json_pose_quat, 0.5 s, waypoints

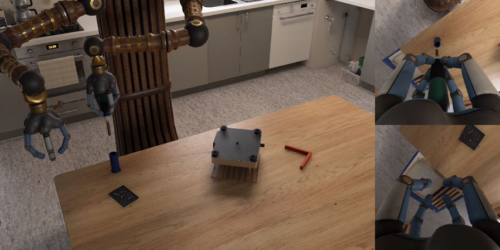R 596 -590 1056, 0 0 -100, 100 -1 0, 46, tips 0 -33 179, 33 0 179, 0 33 179, -32 0 178. L 425 -330 1079, 0 1 -100, -24 97 1, 26, tips 0 23 178, 23 0 178, 0 -23 179, -23 0 178. Base. Camera 1850 -609 1832, -78 36 -51, 44 90 -4
{"right": {"position": [0.596, -0.590, 1.056], "rotation": [0.001, -0.712, -0.703, -0.001], "gripper": 0.046, "thumb": [0.000, -0.033, 0.179], "index": [0.033, 0.000, 0.179], "middle": [0.000, 0.033, 0.179], "ring": [-0.032, 0.000, 0.178]}, "left": {"position": [0.425, -0.330, 1.079], "rotation": [0.001, 0.122, -0.992, -0.004], "gripper": 0.026, "thumb": [0.000, 0.023, 0.178], "index": [0.023, 0.000, 0.178], "middle": [0.000, -0.023, 0.179], "ring": [-0.023, 0.000, 0.178]}, "base": [0.000, 0.000, 0.000]}

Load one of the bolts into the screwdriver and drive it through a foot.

{"right": {"position": [0.611, -0.444, 0.941], "thumb": [0.000, -0.033, 0.178], "middle": [0.000, 0.033, 0.178]}, "left": {"position": [0.514, -0.212, 1.085], "rotation": [0.002, 0.399, -0.917, -0.002], "gripper": 0.011, "thumb": [0.000, 0.007, 0.168], "index": [-0.001, -0.003, 0.164], "middle": [0.000, 0.003, 0.163], "ring": [0.003, 0.000, 0.163]}}
